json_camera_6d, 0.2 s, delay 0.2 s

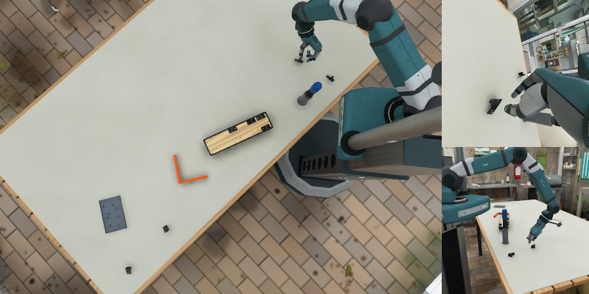R 383 -404 1385, -21 47 86, 93 36 3, 10, tips 15 29 125, 15 65 126, 7 43 74. Base. Camera 1386, 1 -11 -99
{"arm": {"position": [0.383, -0.404, 1.385], "rotation": [0.299, -0.806, 0.510, 0.931, 0.364, 0.031], "gripper": 0.010, "thumb": [0.015, 0.029, 0.125], "index": [0.015, 0.065, 0.126], "middle": [0.007, 0.043, 0.074]}, "base": [0.000, 0.000, 0.000]}

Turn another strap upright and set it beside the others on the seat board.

{"arm": {"position": [0.391, -0.412, 1.389], "rotation": [0.388, -0.783, 0.487, 0.903, 0.429, -0.030], "gripper": 0.010, "thumb": [0.015, 0.029, 0.124], "index": [0.016, 0.065, 0.126], "middle": [0.007, 0.043, 0.075]}, "base": [0.000, 0.000, 0.000]}
